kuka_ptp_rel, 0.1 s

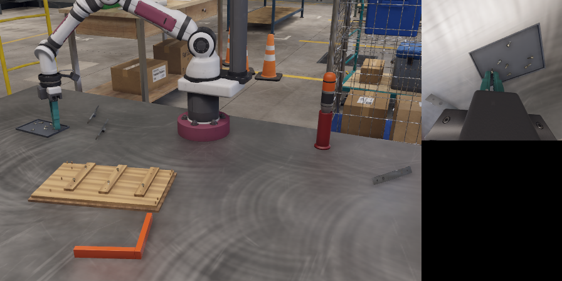R joints 68 55 80 -12 51 -53, 187 -452 776, 3 -1 -100, -50 -87 0, 6. Camera 1176 582 1318, -82 -39 -41, -42 91 -1

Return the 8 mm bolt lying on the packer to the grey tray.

GRIP(21.2)
